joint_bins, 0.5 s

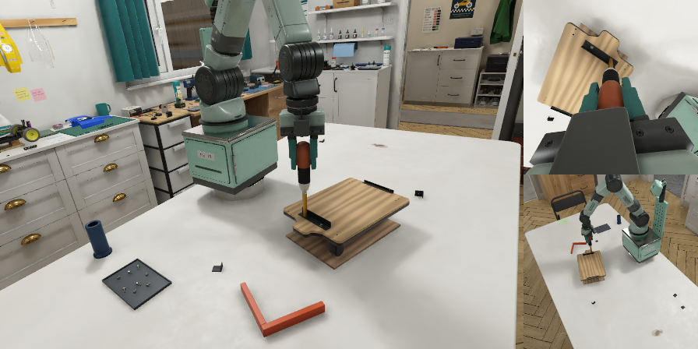R joints 5 25 -18 122 13 35 30, 372 -168 231, 0 0 -100, -89 -46 0, 34. Camera 717 -763 517, -57 71 -41, 80 59 -8

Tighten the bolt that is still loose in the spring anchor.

128 128 128 128 128 128 128 1
